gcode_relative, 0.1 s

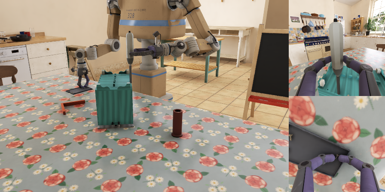R 324 -315 2, 0 0 -100, -95 -32 0, 8, tips 0 -13 130, 0 11 130. L 487 289 322, 87 -49 -2, -49 -87 0, 23, tips 0 21 146, 0 -19 146. Base. Camera 1268 1015 494, -72 -61 -33, -64 77 -1

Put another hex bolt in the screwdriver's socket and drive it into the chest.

T1 G91 G1 X1.8 Y0.2 Z-0.3 A0.0 B0.0 C0.0 S8.6
T2 G91 G1 X0.0 Y0.0 Z0.0 A0.0 B0.0 C0.0 S8.4
